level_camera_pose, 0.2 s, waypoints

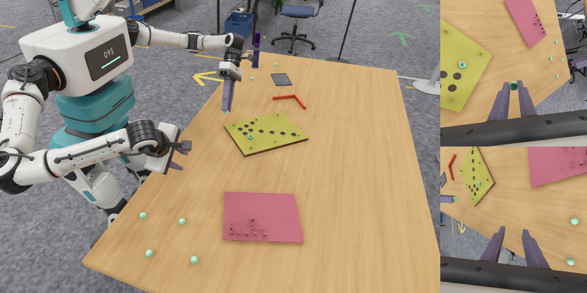R -122 601 649, 21 81 56, -28 59 -76, 40. L 25 600 945, -12 80 -59, -42 -58 -70, 18. Base. Camera 783, 0 64 76, 100 0 0
R470650412521581556472559424040 L506650486488580441458442430018 B500500500

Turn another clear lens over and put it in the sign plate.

R470658406516589542469545416040 L512657490495588453454456423000
